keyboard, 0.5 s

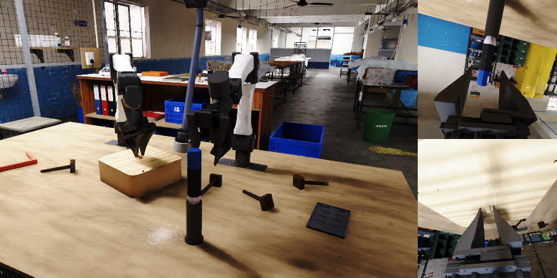R -243 362 963, 31 91 -27, 66 0 75, 24. L -7 269 679, -30 43 -85, 94 0 -33, 58. Camera 1220, 0 30 95, 100 -2 0

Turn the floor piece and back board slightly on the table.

R> d1 f1 w1 x24
